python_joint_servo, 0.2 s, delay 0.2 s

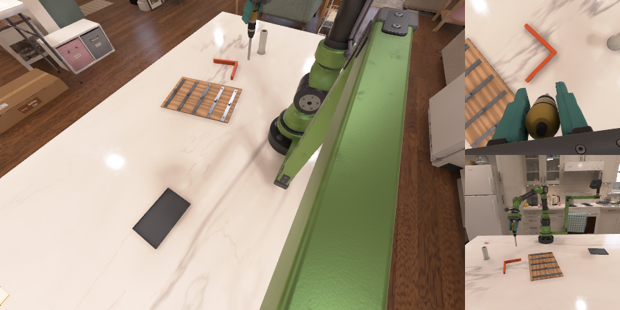R joints -5 -2 -48 110 -5 57 135, 318 -252 252, 39 -14 -91, -33 -94 0, 35. Camera 12 442 530, 24 -44 -87, -88 -48 0
arm.servo_j([-0.086, -0.031, -0.830, 1.924, -0.079, 1.001, 2.365])
arm.gripper.move(0.035)

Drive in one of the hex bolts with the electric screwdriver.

arm.servo_j([-0.135, -0.218, -0.627, 2.182, -0.221, 0.859, 2.593])
arm.gripper.move(0.025)
